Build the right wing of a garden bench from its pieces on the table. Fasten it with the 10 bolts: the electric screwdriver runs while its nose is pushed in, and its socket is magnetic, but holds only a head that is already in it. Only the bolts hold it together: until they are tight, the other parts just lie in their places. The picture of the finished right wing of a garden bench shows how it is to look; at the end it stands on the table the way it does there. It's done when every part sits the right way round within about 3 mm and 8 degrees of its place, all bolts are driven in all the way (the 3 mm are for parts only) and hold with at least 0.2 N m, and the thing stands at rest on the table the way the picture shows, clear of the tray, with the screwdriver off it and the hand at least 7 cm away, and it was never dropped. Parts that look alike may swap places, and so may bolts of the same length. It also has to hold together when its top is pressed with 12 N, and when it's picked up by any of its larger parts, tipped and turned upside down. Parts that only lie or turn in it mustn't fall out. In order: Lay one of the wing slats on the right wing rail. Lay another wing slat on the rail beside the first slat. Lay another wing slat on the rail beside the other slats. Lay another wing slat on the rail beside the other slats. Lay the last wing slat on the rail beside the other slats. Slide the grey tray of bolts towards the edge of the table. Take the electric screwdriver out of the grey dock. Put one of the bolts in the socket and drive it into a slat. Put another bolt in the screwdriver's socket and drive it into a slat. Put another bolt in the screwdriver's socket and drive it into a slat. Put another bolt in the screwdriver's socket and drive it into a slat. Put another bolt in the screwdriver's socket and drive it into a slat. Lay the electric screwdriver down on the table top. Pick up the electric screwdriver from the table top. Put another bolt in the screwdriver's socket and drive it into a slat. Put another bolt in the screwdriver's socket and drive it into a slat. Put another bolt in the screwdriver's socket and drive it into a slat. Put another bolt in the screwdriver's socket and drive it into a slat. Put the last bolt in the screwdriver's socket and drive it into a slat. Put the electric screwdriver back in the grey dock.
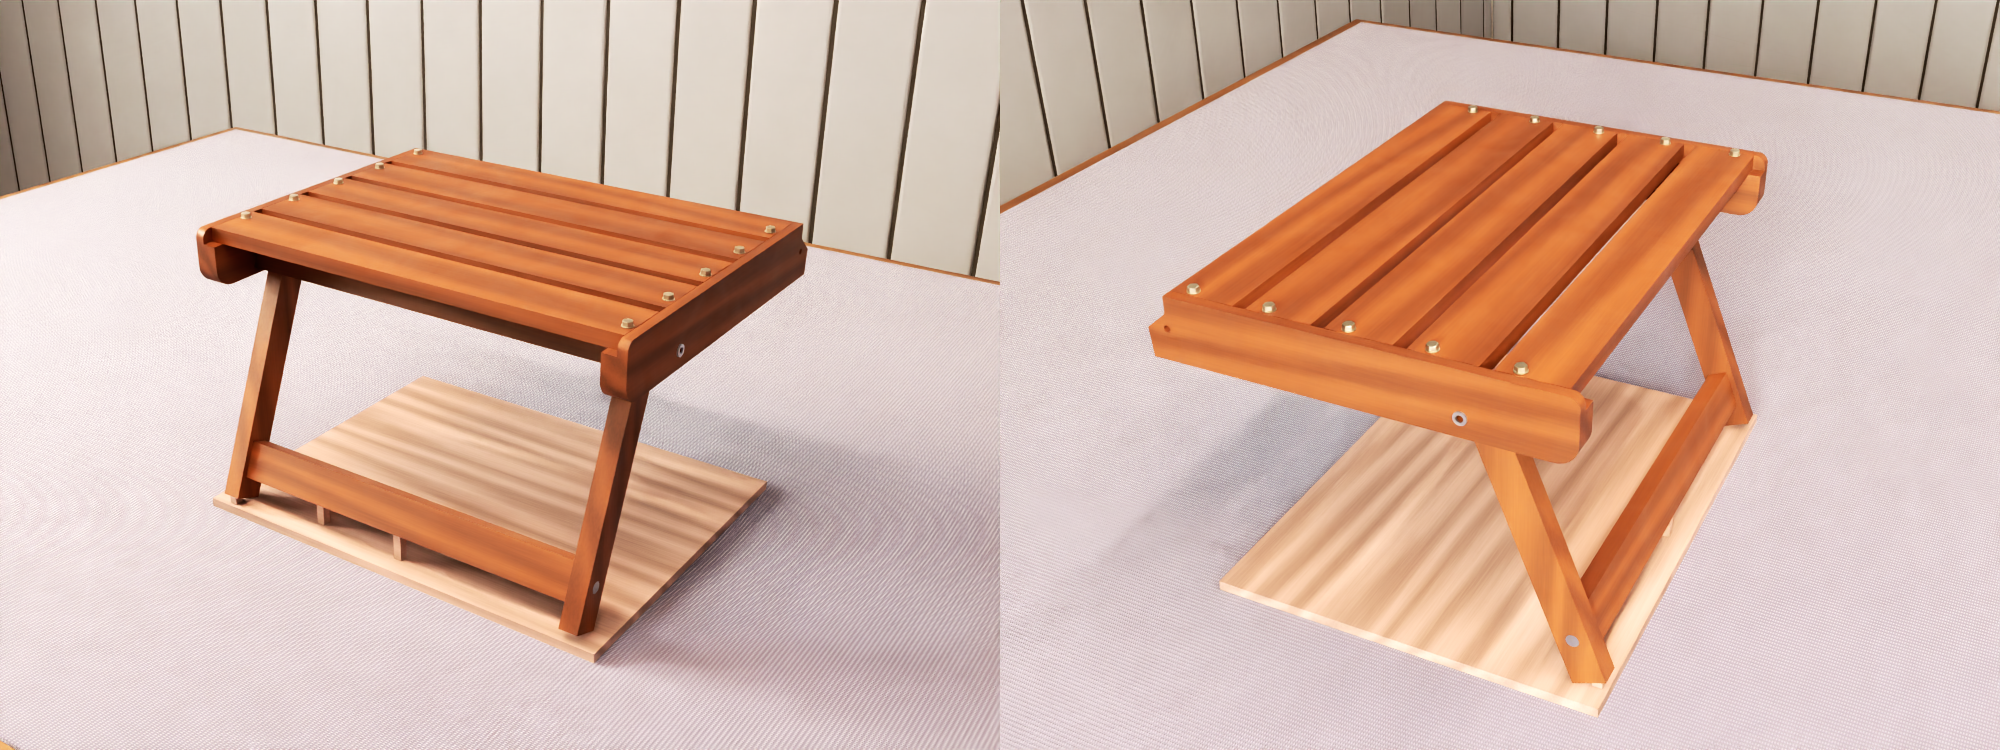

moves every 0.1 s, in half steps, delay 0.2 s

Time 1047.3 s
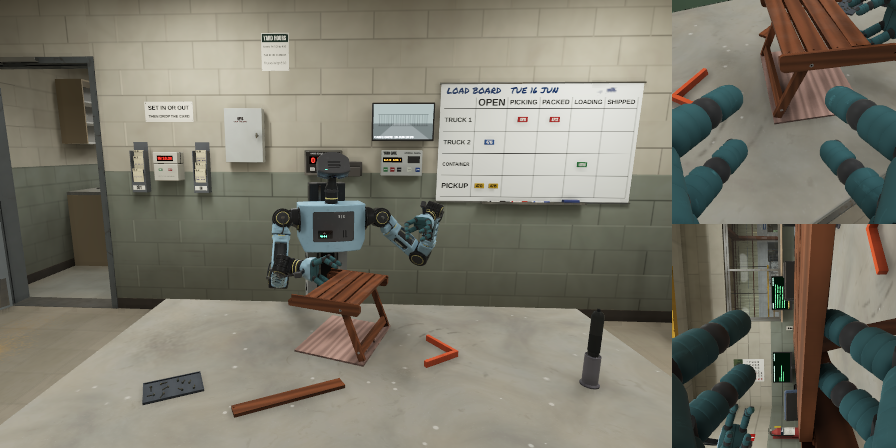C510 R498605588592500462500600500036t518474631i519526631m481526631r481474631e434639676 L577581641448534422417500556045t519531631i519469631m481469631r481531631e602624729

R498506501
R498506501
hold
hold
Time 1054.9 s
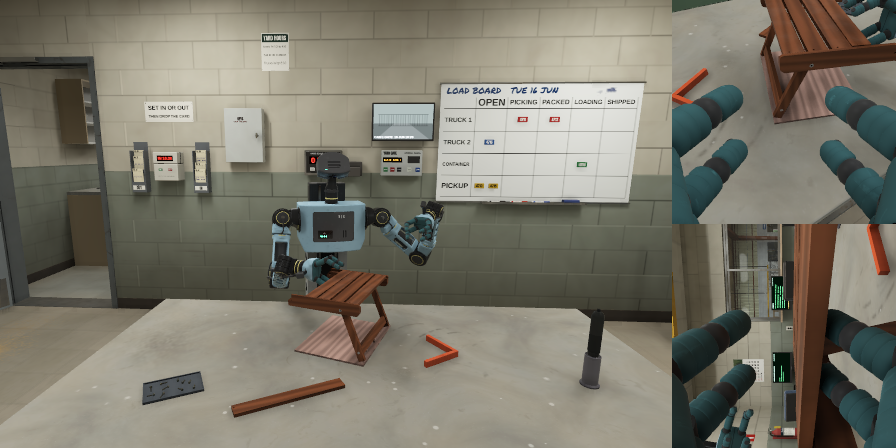C510 R500605587592500462500600500036t518474631i519526631m481526631r481474631e435639676 L577581641448534422417500556045t519531631i519469631m481469631r481531631e602624729

hold
hold
hold
hold
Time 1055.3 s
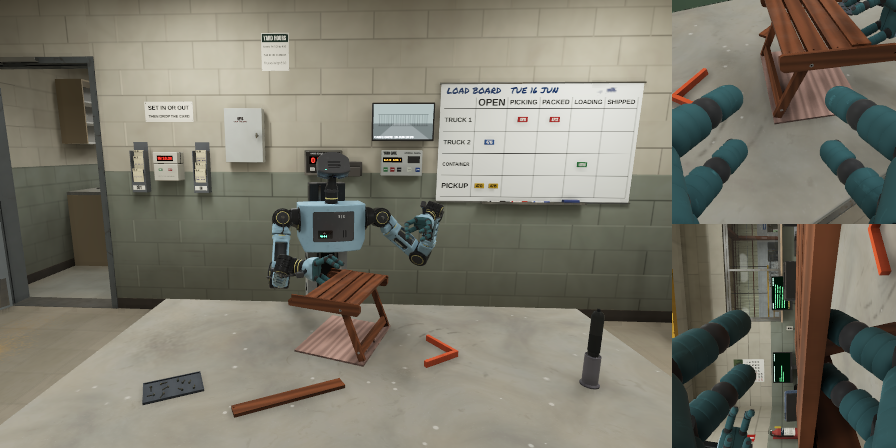C510 R500605587592500462500600500036t518474631i519526631m481526631r481474631e435639675 L577581641448534422417500556045t519531631i519469631m481469631r481531631e602624729

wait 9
R497498503
R495498504
Re505500502
R494498502
R494498502
R495500504
R493498505
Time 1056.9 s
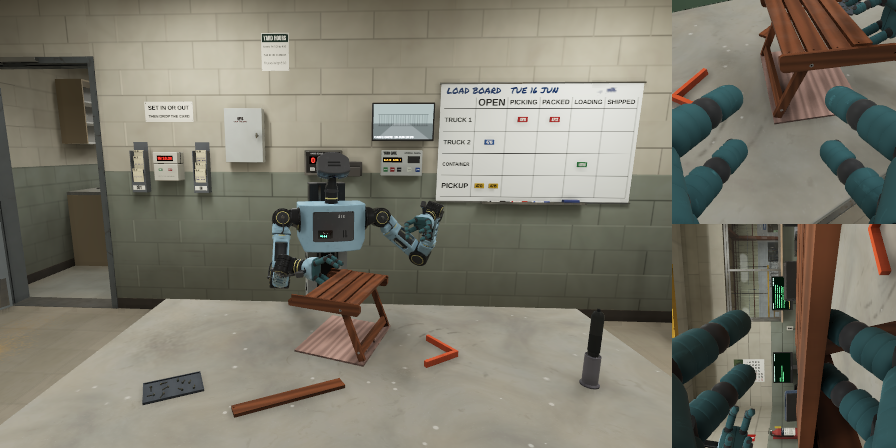C510 R500604588592500462500600500036t518474631i519526631m481526631r481474631e435639676 L577581641448534422417500556045t519531631i519469631m481469631r481531631e602624729

hold
hold
R496500502
hold
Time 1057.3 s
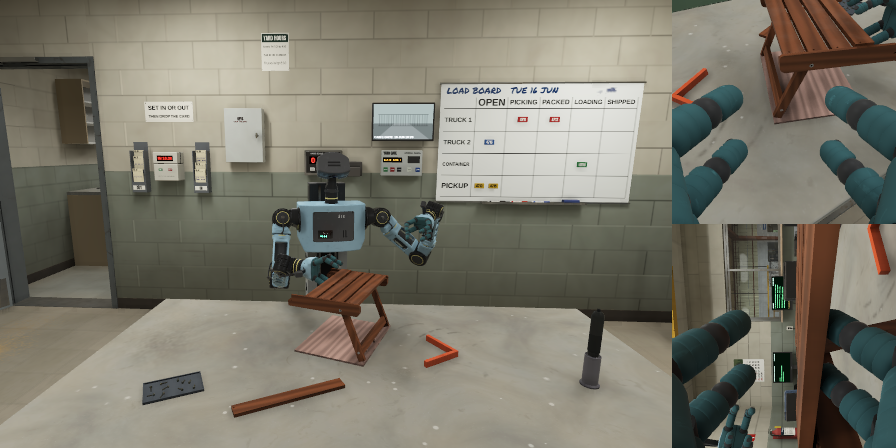C510 R499605588592500462500600500036t518474631i519526631m481526631r481474631e435639676 L577581641448534422417500556045t519531631i519469631m481469631r481531631e602624729

hold
hold
R499498503
hold
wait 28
